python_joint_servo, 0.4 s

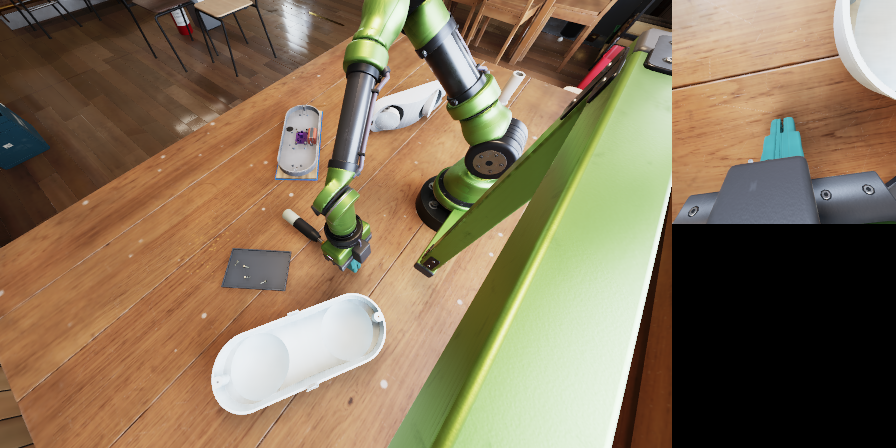R joints -7 49 70 125 -61 57 -90, 96 301 28, -23 0 -97, 1 100 0, 2. Camera 21 451 527, 30 -36 -88, -77 -64 0
arm.servo_j([-0.128, 0.851, 1.222, 2.185, -1.058, 1.002, -1.569])
arm.gripper.move(0.002)

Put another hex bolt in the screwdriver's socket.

arm.servo_j([-0.109, 0.881, 1.217, 2.155, -1.047, 1.028, -1.629])
arm.gripper.move(0.000)
